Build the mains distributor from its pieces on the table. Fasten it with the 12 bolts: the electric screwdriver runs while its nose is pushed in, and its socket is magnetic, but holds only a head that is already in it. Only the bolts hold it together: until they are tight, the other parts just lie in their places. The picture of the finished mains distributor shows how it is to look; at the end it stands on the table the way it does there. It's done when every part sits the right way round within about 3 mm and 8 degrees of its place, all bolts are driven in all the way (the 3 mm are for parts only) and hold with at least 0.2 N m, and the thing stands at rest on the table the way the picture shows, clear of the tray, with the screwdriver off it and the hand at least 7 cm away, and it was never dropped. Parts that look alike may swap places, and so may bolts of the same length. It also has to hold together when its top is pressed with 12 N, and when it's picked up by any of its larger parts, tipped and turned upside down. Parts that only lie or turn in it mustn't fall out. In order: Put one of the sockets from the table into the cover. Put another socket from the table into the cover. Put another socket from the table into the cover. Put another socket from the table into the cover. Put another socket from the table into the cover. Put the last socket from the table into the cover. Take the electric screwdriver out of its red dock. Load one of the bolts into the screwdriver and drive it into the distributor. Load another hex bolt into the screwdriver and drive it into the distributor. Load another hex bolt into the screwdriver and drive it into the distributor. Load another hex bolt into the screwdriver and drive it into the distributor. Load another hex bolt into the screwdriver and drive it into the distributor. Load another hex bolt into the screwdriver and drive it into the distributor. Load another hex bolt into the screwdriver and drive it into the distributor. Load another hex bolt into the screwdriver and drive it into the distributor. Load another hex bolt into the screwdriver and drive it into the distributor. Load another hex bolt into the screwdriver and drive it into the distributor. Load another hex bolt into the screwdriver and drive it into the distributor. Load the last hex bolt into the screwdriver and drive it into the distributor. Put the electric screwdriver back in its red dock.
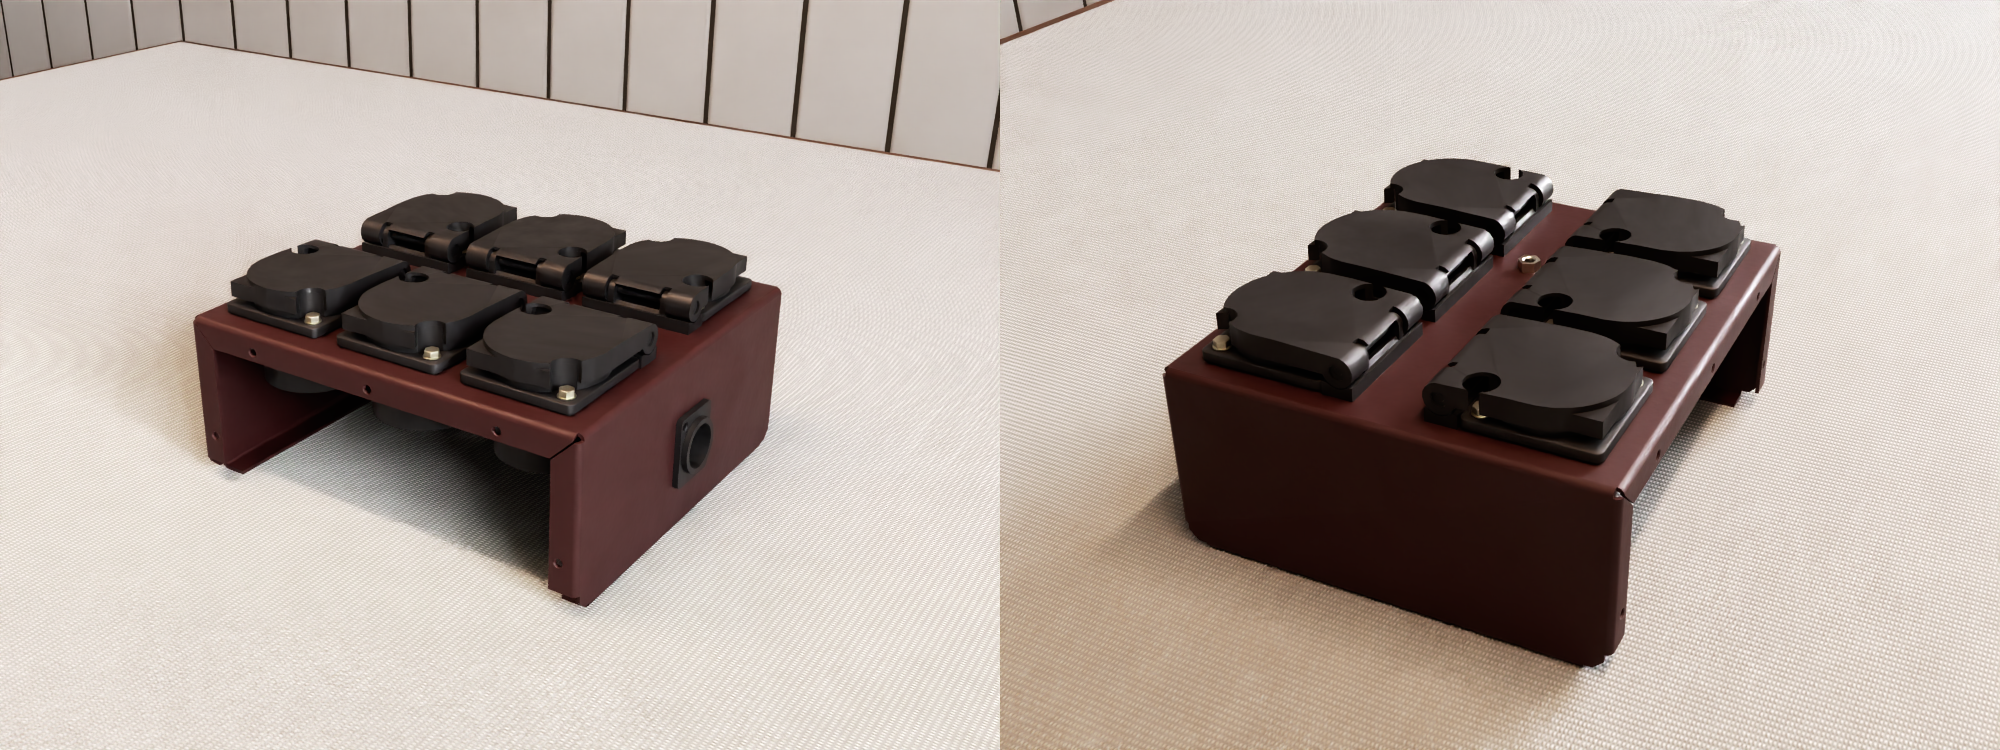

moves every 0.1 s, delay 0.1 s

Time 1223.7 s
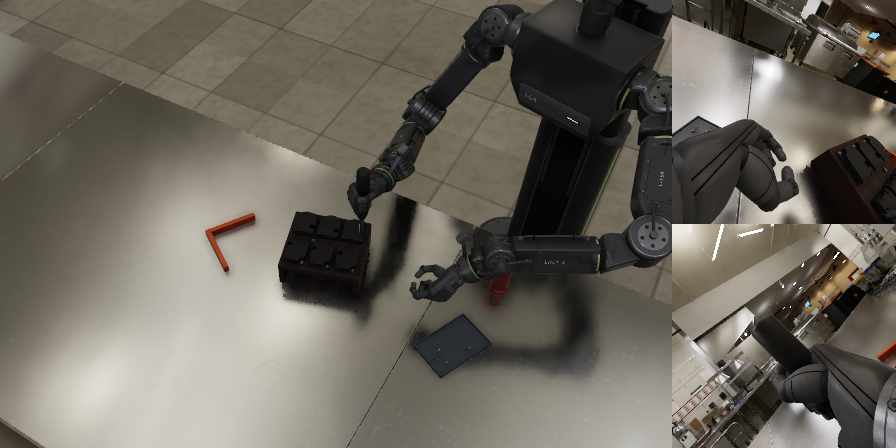C550 R515771494508493401401487493000t531555586i517530560m505529559r493525556l482525553e559798606 L542804473431548554542466584002t515471590i515449592m505464562r491467556l482468550e657766469

R500502500
hold
hold
R500503501t498504497
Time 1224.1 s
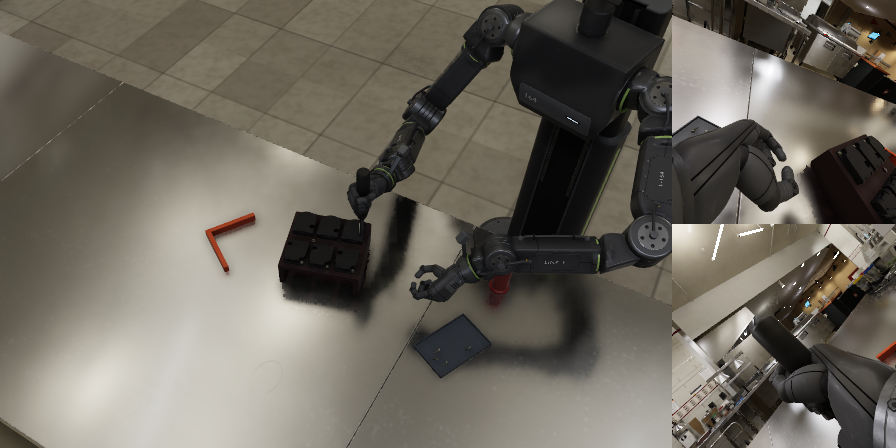C550 R515771494508494401401487493000t531555586i517530560m505529559r493525556l482525553e559798606 L542804473431548554542466584002t515471590i515449592m505464562r491467556l482468550e657766469

hold
hold
hold
hold
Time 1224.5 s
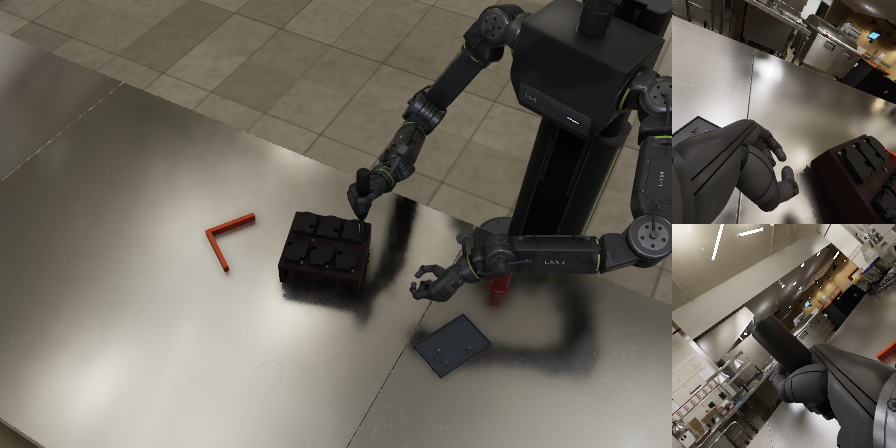C550 R515771494508494401401487493000t530555585i517530560m505529559r493525556l482525553e559798606 L542804473431548554542466584002t515471590i515449592m505464562r491467556l482468550e657766469

R500503501
hold
R500503500
hold
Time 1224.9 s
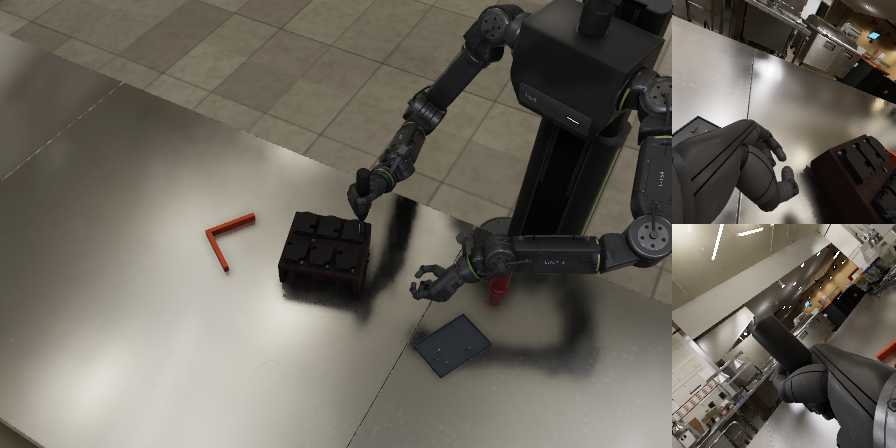C550 R515771494508494401401487493000t530555585i517530560m505529559r493525556l482525553e560798606 L542804473431548554542466584002t515471590i515449592m505464562r491467556l482468550e657766469

hold
Rm499509489
Rt498503499
R501503501
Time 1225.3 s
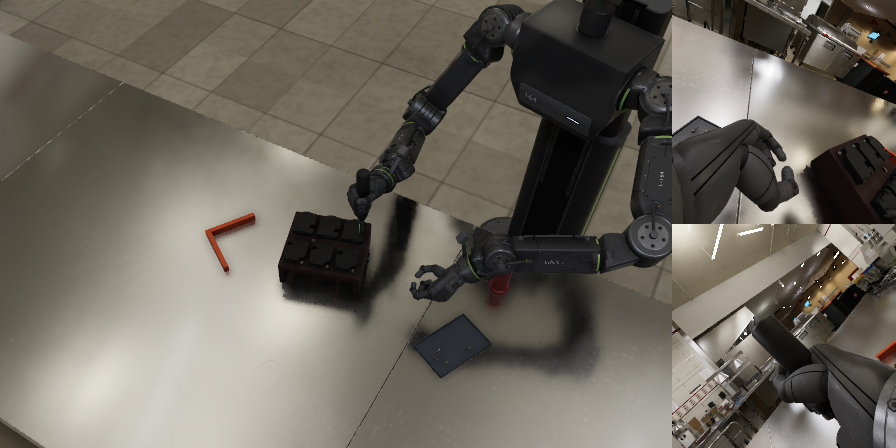C550 R515771494508494401401487493000t530555585i517530560m504529559r493525556l482525553e559798606 L542804473431548554542466584002t515471590i515449592m505464562r491467556l482468550e657766469

hold
hold
R500503501
Rr498512486
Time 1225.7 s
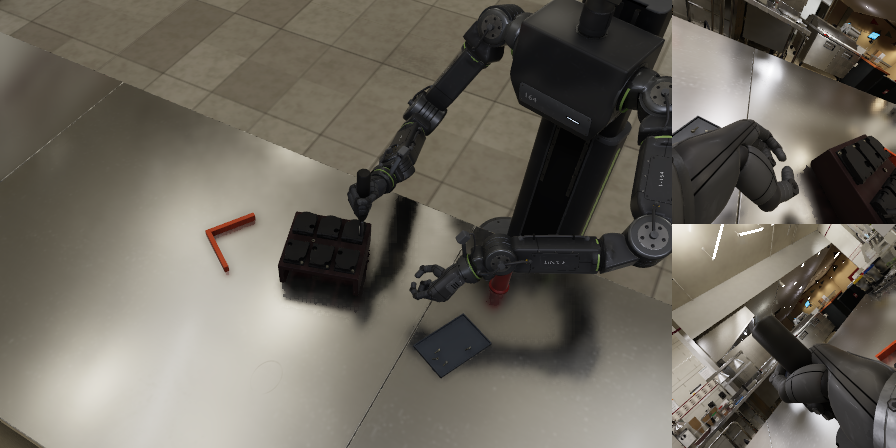C550 R516772494508494401401486493000t530555586i517530560m504529559r493525556l482525553e560798606 L542804473431548554542466584002t515471590i515449592m505464562r491467556l482468550e657766469

hold
Rm500509489l498510484
hold
hold
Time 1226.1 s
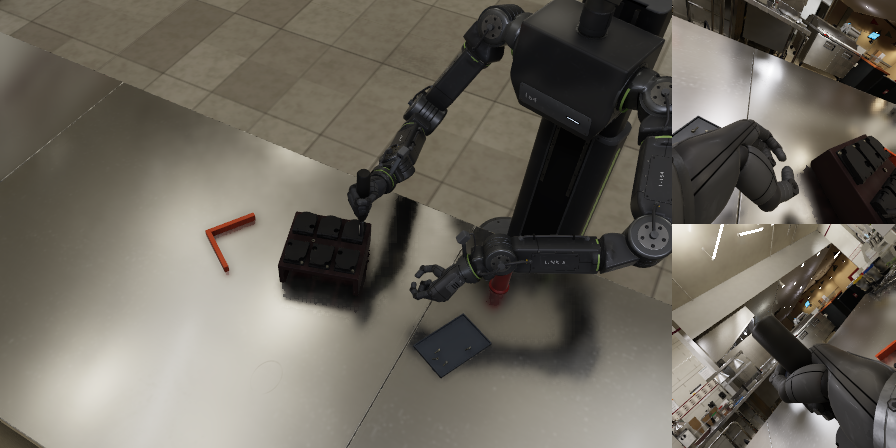C550 R516772494508494401401487493000t530555586i517530560m504528559r492525556l482525553e560798606 L542804473431548554542466584002t515471590i515449592m505464562r491467556l482468550e657766469

hold
Rt498504497l499510484
R500503501
hold
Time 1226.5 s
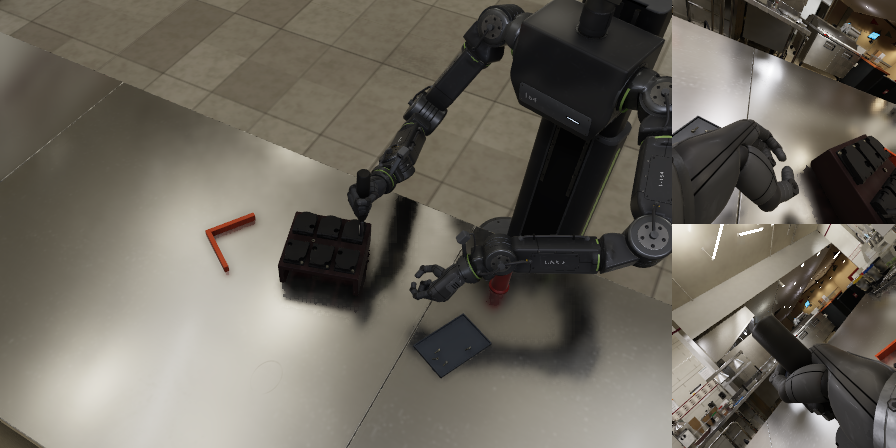C550 R515772494508494401401487493000t530555585i517530560m505528559r492525556l482525553e560798606 L542804473431548554542466584002t515471590i515449592m505464562r491467556l482468550e657766469

hold
hold
Rr499512487
R500503501l500510484
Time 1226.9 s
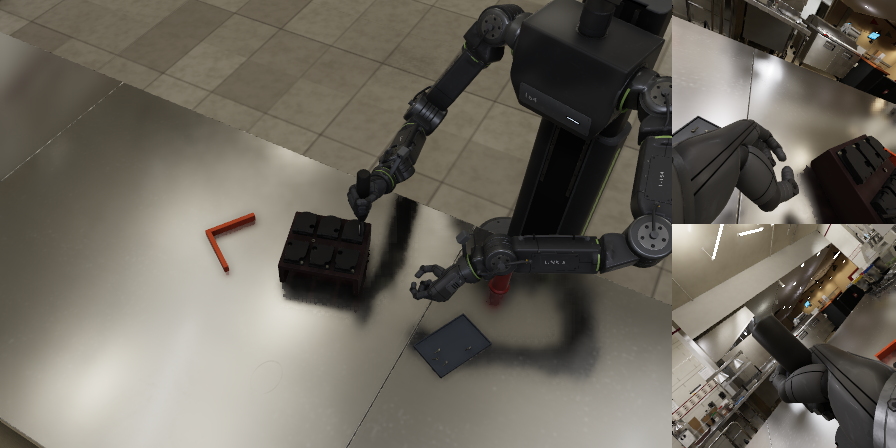C550 R515772494508494401401487493000t530555585i517530560m505528559r492525556l482525553e560798606 L542804473431548554542466584002t515471590i515449592m505464562r491467556l482468550e657766469

hold
Rt498503499
Rr498512487
hold
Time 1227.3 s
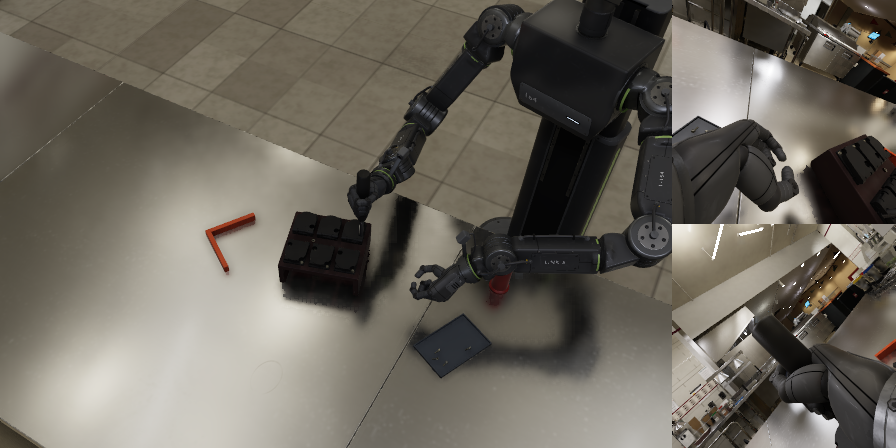C550 R515772494508494401401487493000t530555585i517530560m505528559r493525556l482525553e560798606 L542804473431548554542466584002t515471590i515449592m505464562r491467556l482468550e657766469

Rl499510484
hold
Rm500509489
hold
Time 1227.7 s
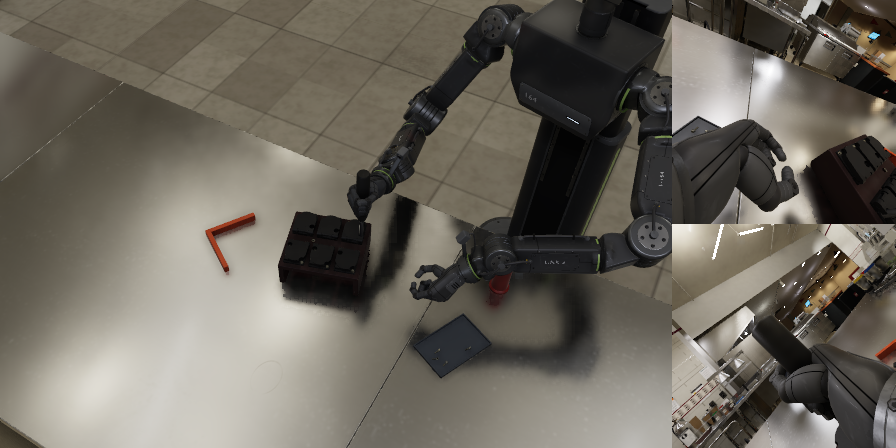C550 R516772494509494401401487492000t530555586i517530559m505528559r492525556l482525553e560798606 L542804473431548554542466584002t515471590i515449592m505464562r491467556l482468550e657766469

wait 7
Rt499504497r499512488
hold
hold
hold
hold
hold
Ri501508487
Rm499509489l499510485
hold
Rt498503499
hold
hold
hold
hold
hold
hold
Rr498512487
hold
Rt498504498
Rm500509490
hold
hold
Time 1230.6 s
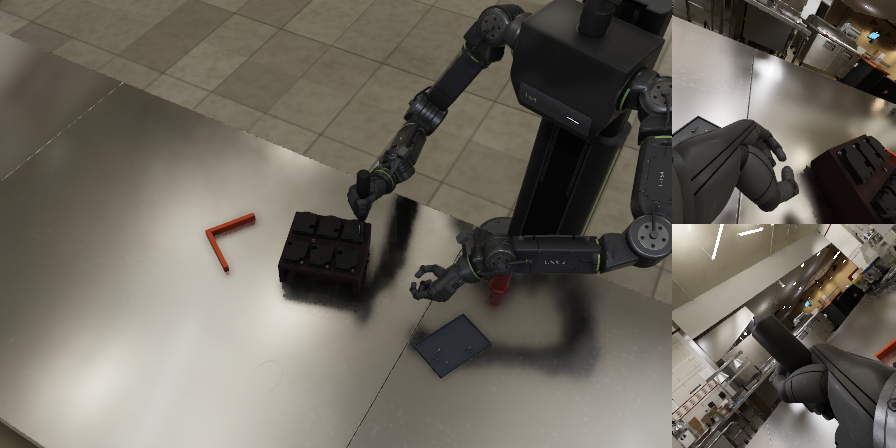C550 R515772494508494401401487493000t530555586i516530559m504528559r492525556l482525553e560798606 L542804473431548554542466584002t515471590i515449592m505464562r491467556l482468550e657766469

hold
hold
Rt498504497
hold
hold
Rm500509489
hold
Rr499512487
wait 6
Rt498503499
hold
hold
hold
hold
hold
Rr498512487
hold
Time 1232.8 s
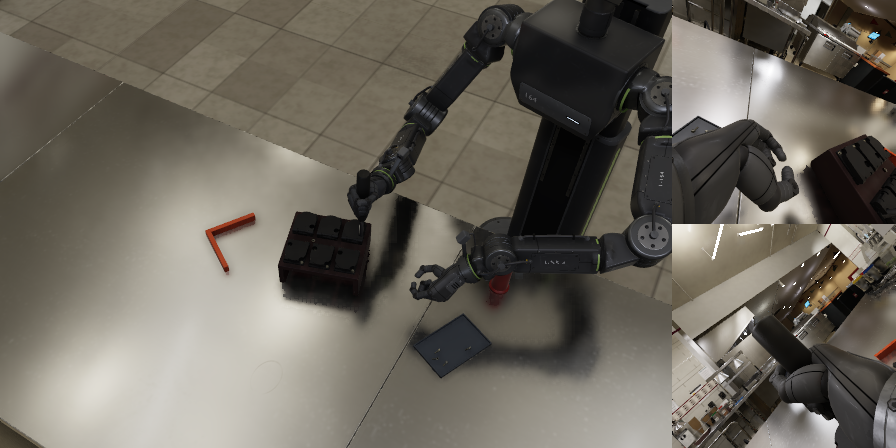C550 R515772494508494401401487493000t530555586i516530559m505529559r493525556l482525553e560798606 L542804473431548554542466584002t515471590i515449592m505464562r491467556l482468550e657766469

hold
Rm499509489
Rt499504498
hold
hold
Rt498504497
hold
Rm500509489
hold
Rr499512487l499510484
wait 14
Rr498512487
hold
hold
hold
hold
hold
hold
hold
hold
R500500501 L503501498498500498500
R500497501 L507503494496499495500
R500494501 L513505489493497490500
R501492501 L518507484490496486500
R501486501r499512487 L522509480488494483500
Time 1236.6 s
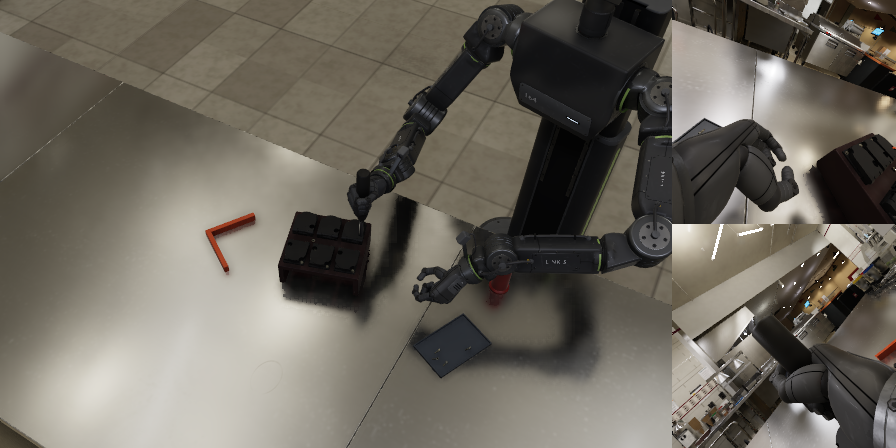C550 R515771494508494401401487493000t530555585i516530559m505528559r492525556l482525553e560798606 L544805471433553551539467586002t515471590i515449592m505464562r491467556l482468550e658765468

R501478500e487491499 L525511478487494482500
R501479494498500495500 L527511479486494481500
R500487487497499489500 L527512479485494480500
R499497479497499482500 L526513479485493480500
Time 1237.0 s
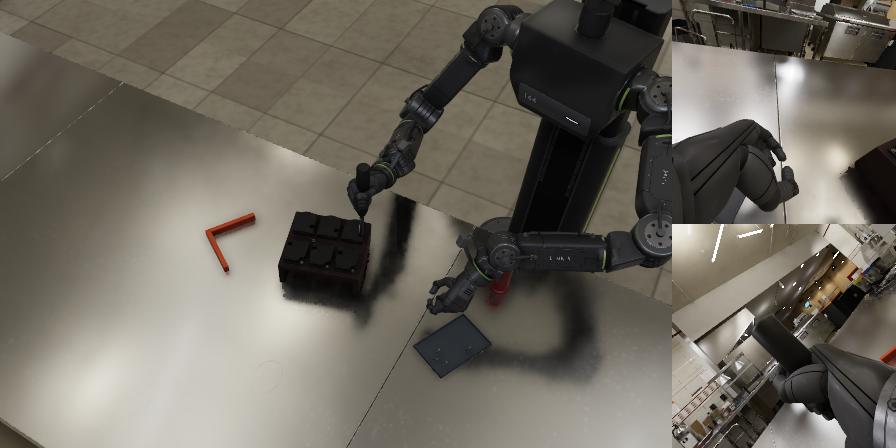C550 R515766493508492401401488493000t530555585i516530559m505528559r493525556l482525553e557796606 L552809463442572538527473592002t515471590i515449592m505464562r491467556l482468550e659762467

R497504474497500478500 L526513478485493480500
R498508472496500476500e504496469 L526513478486493480500e491491499
R498509472496500476500 L526513478486494480500
R499509472496500476500 L526513478485494480500
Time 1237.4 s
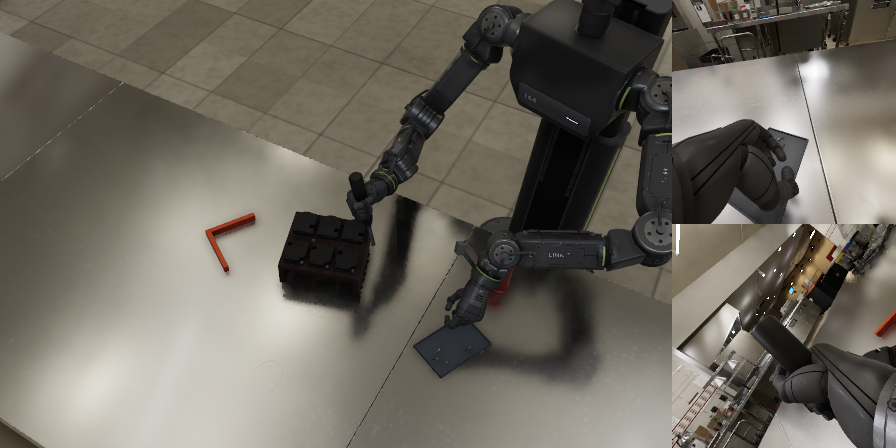C550 R514767485506486401401511492000t530555585i516530559m505528559r493525556l482525553e558795597 L561814455458588521515484598002t515471590i515449592m505464562r491467556l482468550e658759466

R499509472497500475500 L527513478485494479500
R499509472497500475500 L525513479486494480500
R499509473497500475500 L523514481487494482500e484496503
R499509474497500477500 L517517486490495487500e484495503
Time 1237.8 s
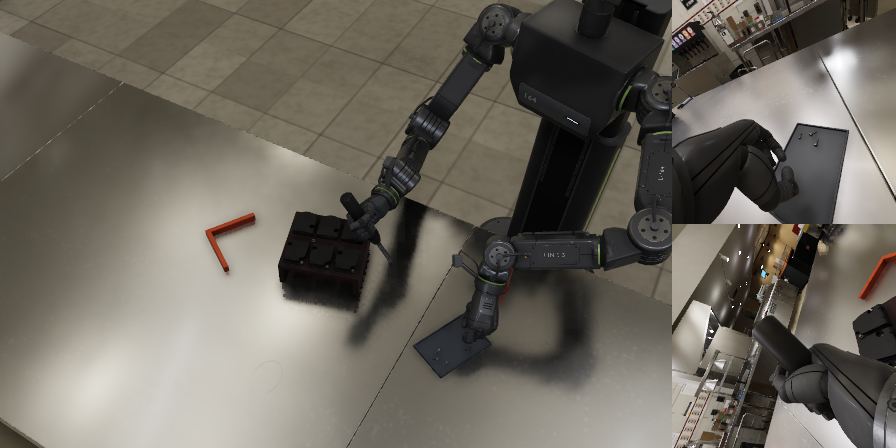C550 R513770476502479402408538491000t530555585i516530559m505528559r493525556l482525553e560794587 L570819447479598503506498600002t515471590i515449592m505464562r491467556l482468550e655758466

R499508476497501478500 L510517493494497492500
R499506481498501482500 L505514498497499496500
R500504487499500487500
R500502493500500492500
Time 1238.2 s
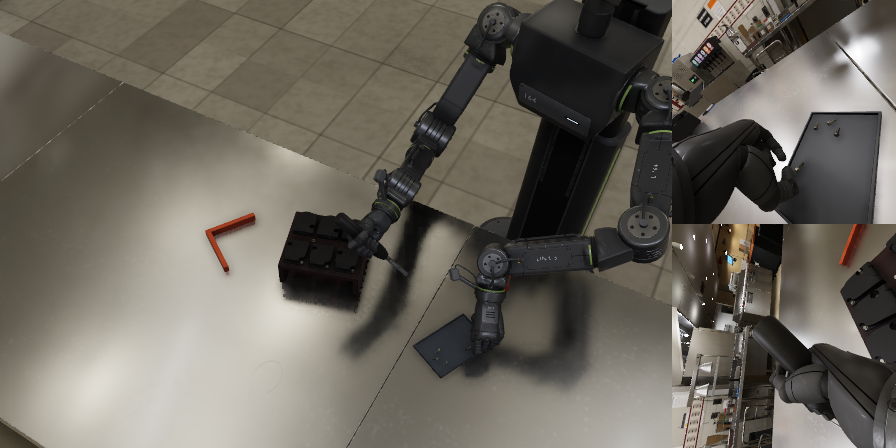C550 R512773467495475403420559489000t530555585i516530559m505529559r493525556l482525553e563791578 L575825443490599494502506600002t515471590i515449592m505464562r491467556l482468550e652757467

hold
hold
R501498501t498504498
Rm500509488
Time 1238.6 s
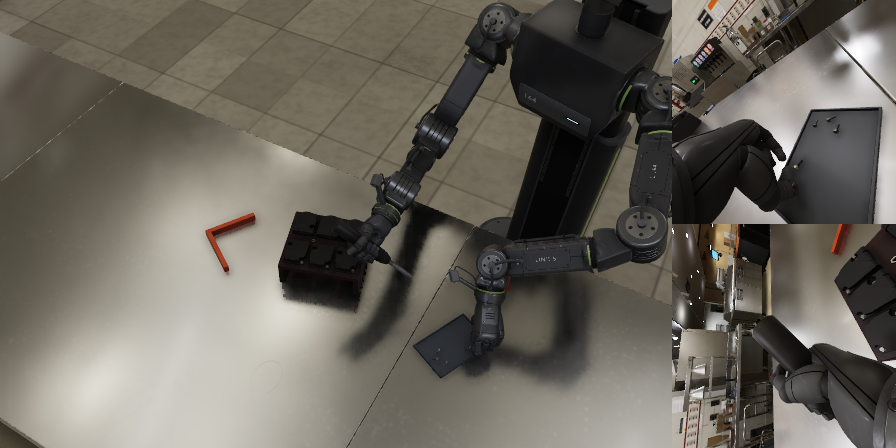C550 R512774465494475403425565488000t530555585i516530559m505529559r493525556l482525553e563790576 L575826443491599494503506600002t515471590i515449592m505464562r491467556l482468550e652757467

Ri502508488l500510484
hold
hold
Rm500509489
hold
Rl499510484
hold
Ri501507487
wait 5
Rt499504498
hold
L500499501
L496501500500501500500
L492503500
L491505500500502500500
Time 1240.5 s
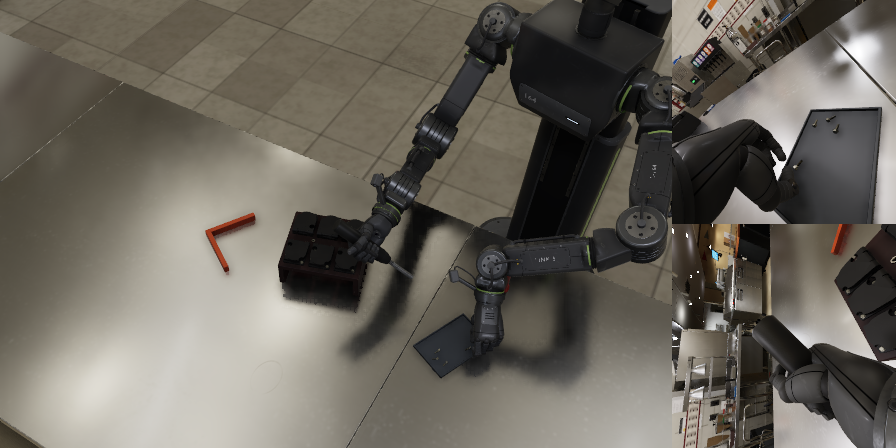C550 R512774465494475403424564488000t530555586i517530559m505528559r493525556l482525553e563790575 L575826443491599494503506600002t515471590i515449592m505464562r491467556l482468550e651757467

L493506500
L497506500
L500506500
L501505501
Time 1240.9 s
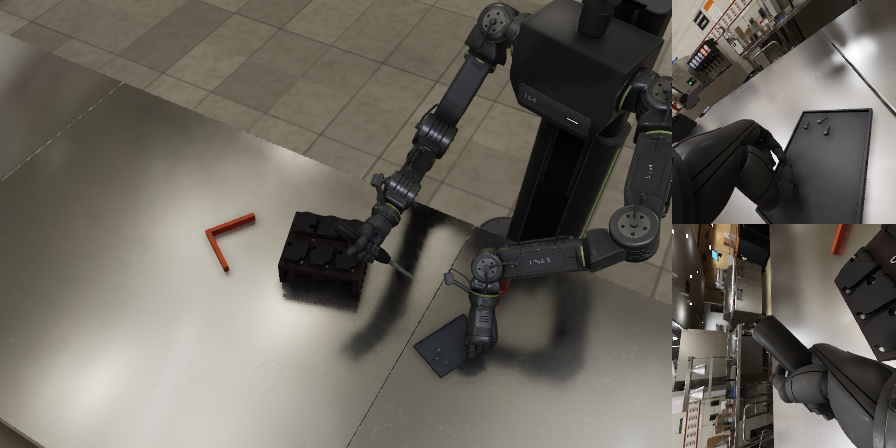C550 R512774465494475403424565488000t530555586i517530559m505528559r493525556l482525553e563790575 L572828443491599494505506600002t515471590i515449592m505464562r491467556l482468550e649759469

L501504501
Rt498504497
L501502501
Rm499509490 Lt500501500
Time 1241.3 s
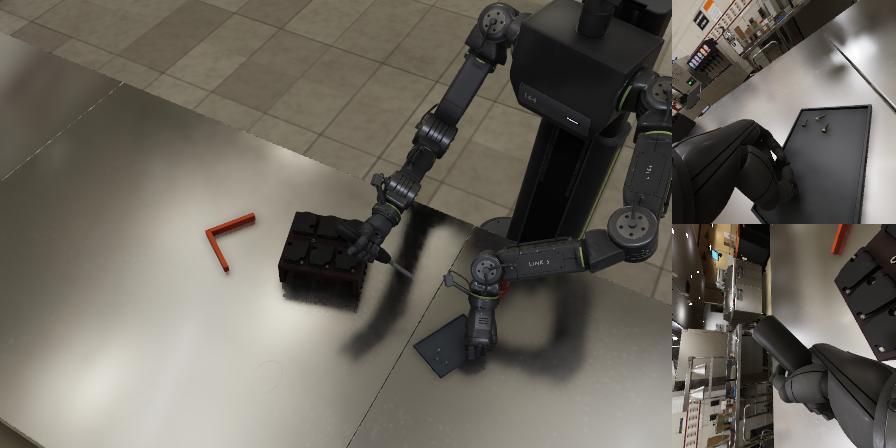C550 R512774465494475403424564488000t530555586i517530559m505528559r493525556l482525553e563790575 L572830443491599494505506600002t515471590i515449591m505464562r491467556l482468550e648759469

Lt499501501
Lt499501501
Li500500501
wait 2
Li499500501
Rt498503499m500509489r498512486
hold
L501501501
Rt498504498r498512487 Lt500497501i501504500
Lt500496500i501505500
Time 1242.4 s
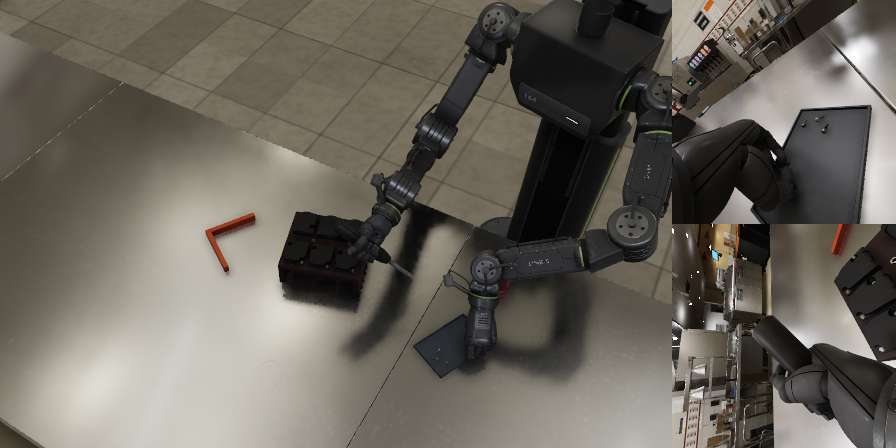C550 R512774465494475403424564488000t530555586i517530559m504529559r492525556l482525553e563790575 L572830443491599494505506600001t514471590i515450592m505464562r491467556l482468550e648760469

Lt500496500i501505500
Lt500496500i500505499
Rr499512487 Lt500497500
Lt500496500i500501500
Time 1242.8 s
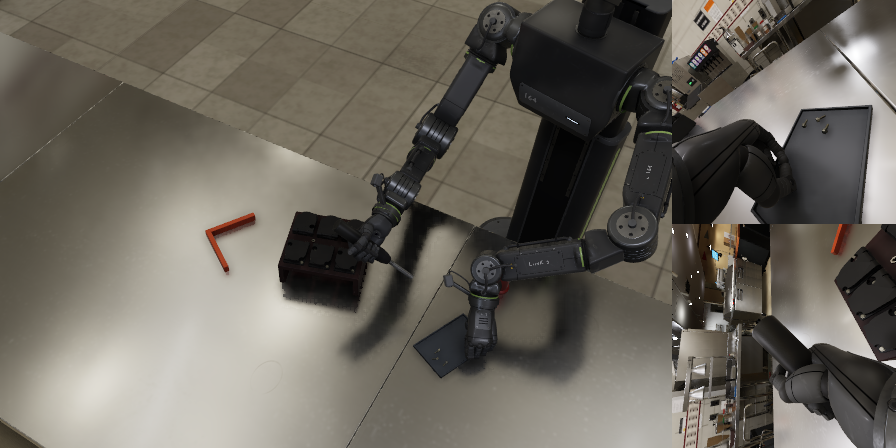C550 R512774465494475403424564488000t530555586i517530559m504529559r492525556l482525553e563790575 L572830442491599494504507600000t514466590i516455592m505464562r491467556l482468550e648759469

Rm500509489 Lt500499499i500502499
Lt501498498i501504498m500500498r500499498l501499498
Li501505497m500500497r500500497
Lt501497498l501500498
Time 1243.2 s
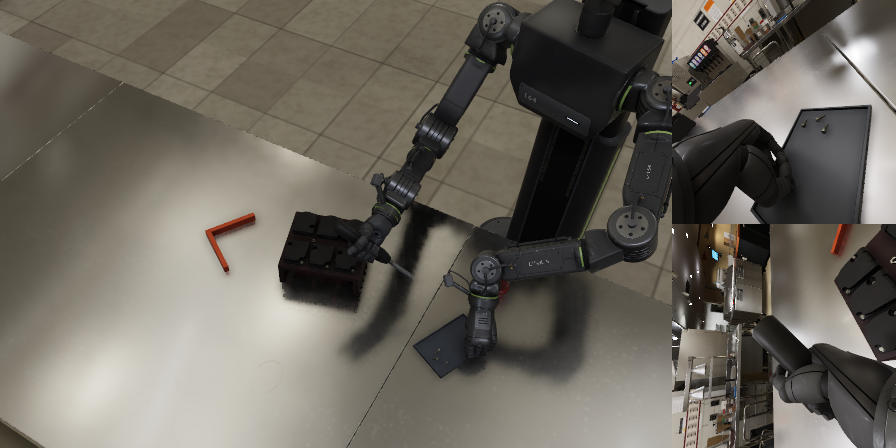C550 R512774465494475403424564488000t530555586i517530559m505528559r492525556l482525553e563790575 L572830442491599494504506600000t515466590i516456591m505464561r491466554l482467549e648760469

Lt501496498m500500497r500500498l500500498
Lt501495498i501505498r500500498l500500498
L501500502m500500497r500500498l500500498
Ri501507486 L501499502t500496498i500504498r500500498l500500498
L501498502t500497498m500500498r500499498
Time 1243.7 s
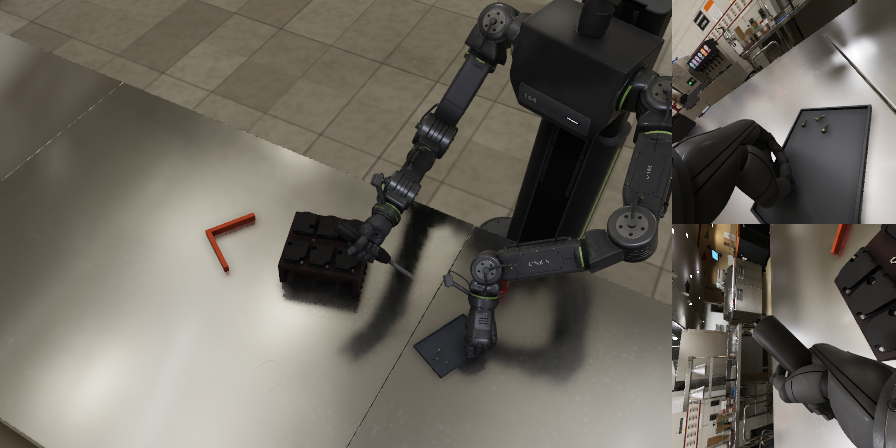C550 R512774465494475403424564488000t530555586i517530559m505528559r492525556l482525553e563790575 L572830443491599494505506600000t515467590i516456591m505464557r491466551l482467546e648760469

L501496501t500497499i500503499m500499498l500499499
L501494501m500499499r500499499
L501493501
Lm500500501
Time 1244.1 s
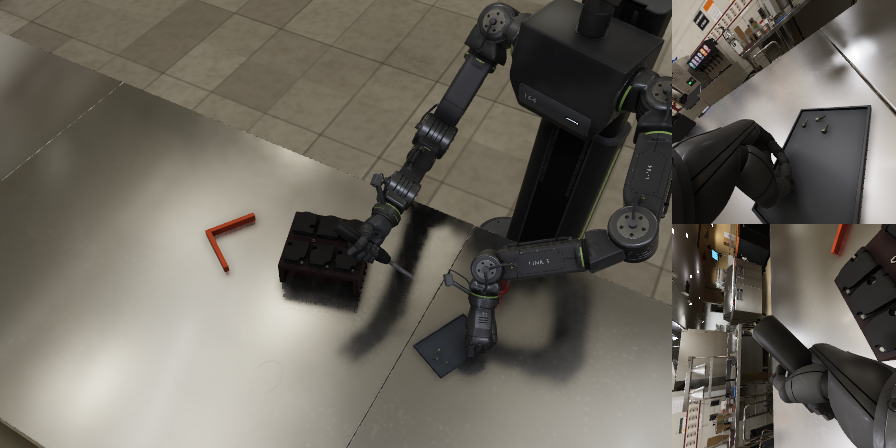C550 R512774465494475403424564488000t530555586i516530559m505528559r492525556l482525553e563790575 L572829443491599494505506600000t514467590i516456592m505463555r491465550l482466545e649759469

L500496501t501498498l500500501
Rr499512488 L500498501m500500501r500500501
Rl499510485 Lm500500501
Lt500497499i500502499
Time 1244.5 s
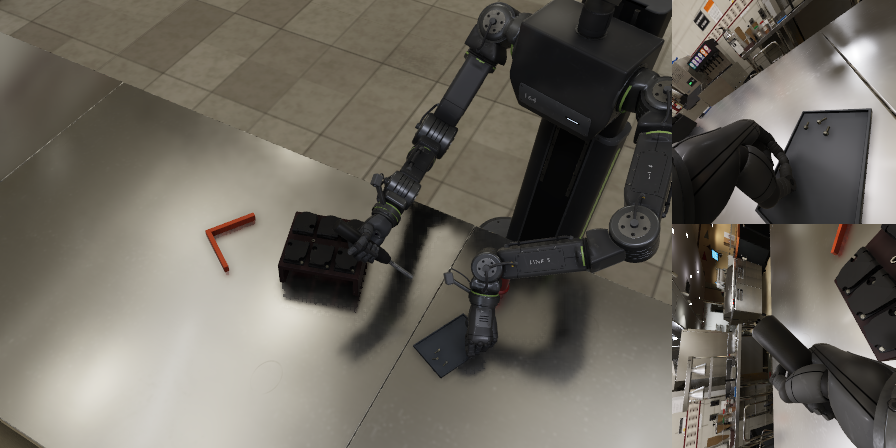C550 R512774465494475403424564488000t530555586i516530559m505528559r493525556l482525553e563790575 L572828443491599494505506600000t515467590i516456592m506463556r491465550l482466545e649759469

hold
Ri502507487 Lm500500501
Rt499504497
hold
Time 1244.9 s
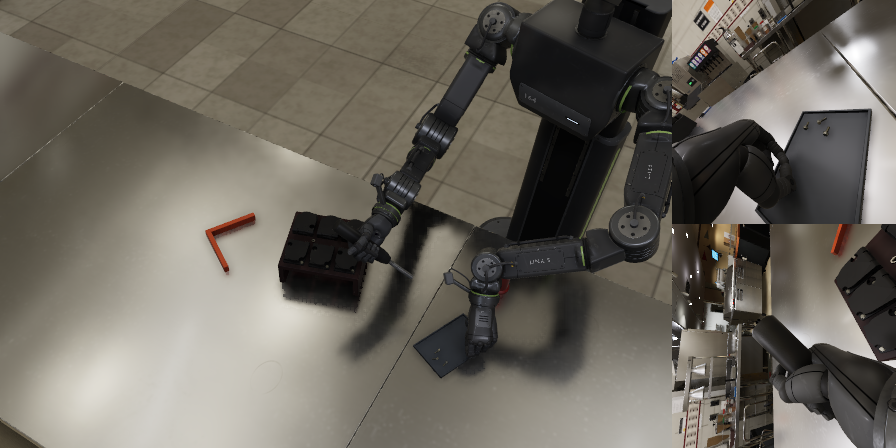C550 R512774465494475403424564488000t530555585i517530559m505528559r493525556l482525553e563790575 L572828443491599494505506600000t514467591i516456592m506463557r491465550l482466546e649759469

hold
hold
hold
hold
Ri501507487
Rt498503498
hold
hold
hold
Rt498503499r498512487
Rl499510484
hold
hold
hold
hold
hold
hold
Rr499512487
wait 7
Rt498504498
hold
hold
L501497502500499500500
L501495503500497500500
L501493505500493500500e492495502
L501495508501488500500e486492503
L500496510502483501500e480490505
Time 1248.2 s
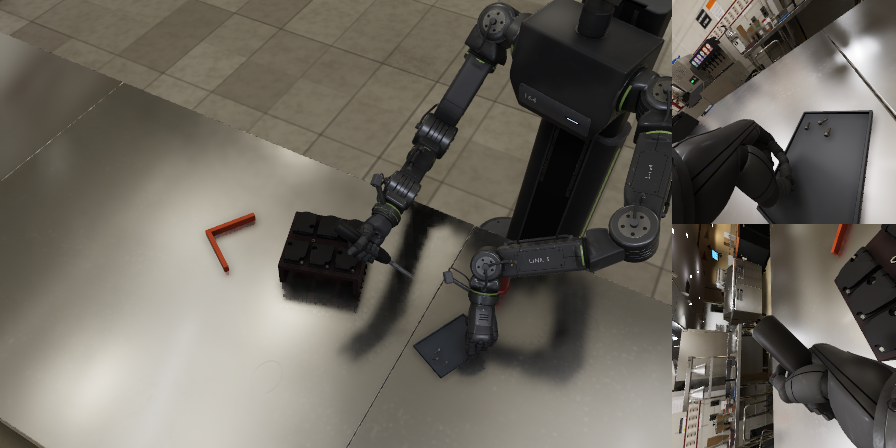C550 R512774465494475403424564488000t530555586i517530559m505528559r493525556l482525553e563790575 L572827443491599494502506600000t514467591i516456592m506463557r491465550l482466546e648758469

L500498513502480501500e475487507
L500498514502478500500e469479509
L501499514502477500500e466474511
L501498513502477500500e466474513
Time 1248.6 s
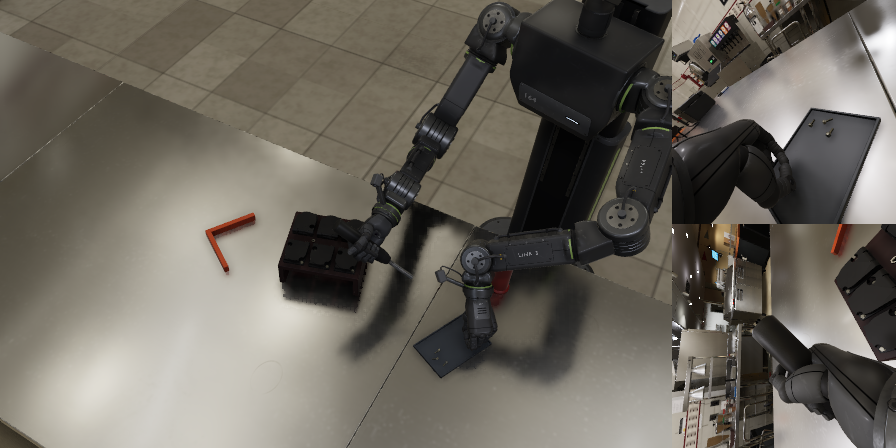C550 R512774465494475403424564488000t530555586i517530559m505528559r493525556l482525553e563790576 L572826447491599494481504598000t514467591i516456592m506463557r491465550l482466546e641754470

Rt499505497 L502498512502477500500i501503498e468477515
L502498512502478500500e471482516
L502498512502479500500e474486516
L501498511502481500500t500498499e478491515
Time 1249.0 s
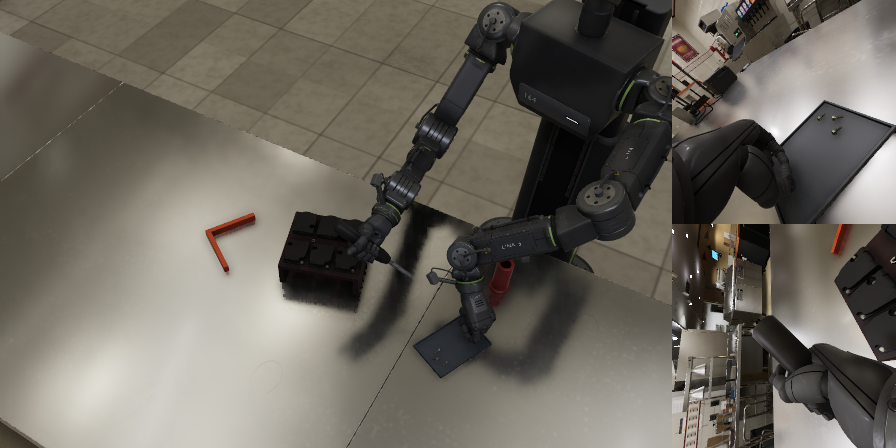C550 R512774465494475403424565488000t531555586i517530559m505528559r493525556l482525553e563790576 L572827451492600495456501590000t514467591i516456592m506463557r491465550l482466546e631745474

L501500509501485500500i500502498
L501504506501490500500e488502510
Re497496500 L501507504
Ri501507487 L501508503
